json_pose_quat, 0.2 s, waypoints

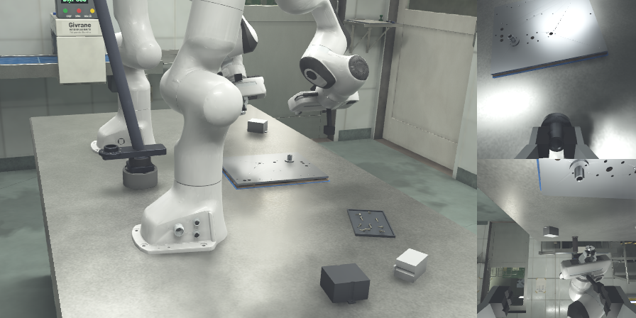R 530 -43 198, 0 80 -60, -100 0 0, 80. L 411 250 144, -7 -71 -70, -97 22 -13, 12. Camera -304 -1487 591, 36 88 -32, 93 -37 3
{"right": {"position": [0.530, -0.043, 0.198], "rotation": [0.316, -0.632, 0.632, 0.319], "gripper": 0.080}, "left": {"position": [0.411, 0.250, 0.144], "rotation": [0.260, 0.555, -0.737, 0.284], "gripper": 0.012}}

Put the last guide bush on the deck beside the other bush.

{"left": {"position": [0.435, 0.205, 0.152], "rotation": [0.268, 0.498, -0.761, 0.319], "gripper": 0.000}}
